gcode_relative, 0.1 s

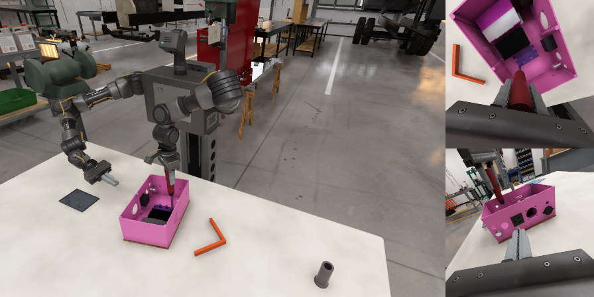R 506 -59 114, 0 96 -28, 100 -3 -8, 2. L 439 192 187, 0 0 -100, -50 -86 0, 35. Base. Camera 1080 709 838, -78 -35 -53, -43 90 4

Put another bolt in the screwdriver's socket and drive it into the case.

T1 G91 G1 X-1.2 Y2.1 Z3.1 A1.6 B-1.3 C0.1 S0.0
T2 G91 G1 X0.0 Y0.0 Z0.0 A0.0 B0.0 C0.0 S22.1
